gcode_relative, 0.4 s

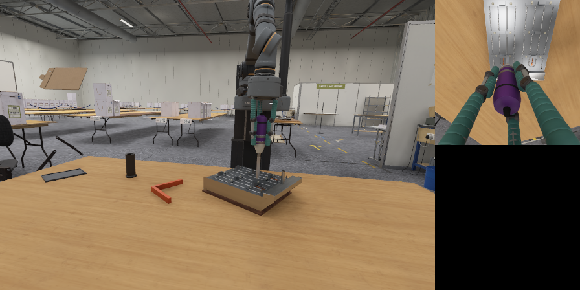R 606 42 974, 2 -1 -100, -98 -20 -1, 36. Base. Camera 1294 29 1086, -97 -18 -19, -19 98 2

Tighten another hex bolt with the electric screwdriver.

G91 G1 X-5.4 Y3.7 Z-7.7 A-0.3 B0.1 C0.0 S0.4
